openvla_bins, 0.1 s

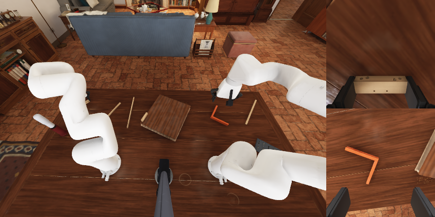R 356 -50 728, 0 59 81, -98 -16 12, 87. L -662 -56 1001, 0 59 81, 68 -60 43, 70. Camera 799, 0 -59 -81

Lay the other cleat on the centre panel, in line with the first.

127 128 128 128 128 129 236 128 126 126 128 128 128 178
